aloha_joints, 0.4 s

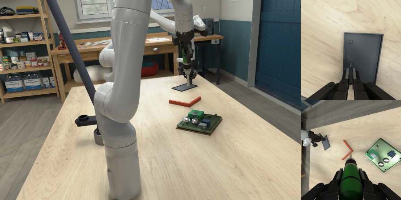R joints 31 18 -23 95 -2 41 -50, 387 109 1060, 18 44 -88, 4 -90 -44, 37. L joints -57 65 -63 86 61 67 132, 539 562 805, 0 0 -100, -51 86 0, 6. Camera 71 -945 1265, 12 93 -34, 99 -16 -7
[-0.991, 1.135, -1.102, 1.503, 1.067, 1.178, 2.301, 0.07, 0.536, 0.313, -0.400, 1.660, -0.029, 0.723, -0.874, 0.43]

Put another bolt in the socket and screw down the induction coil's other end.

[-0.983, 1.155, -1.078, 1.509, 1.083, 1.149, 2.265, 0.09, 0.534, 0.311, -0.401, 1.660, -0.032, 0.722, -0.872, 0.33]
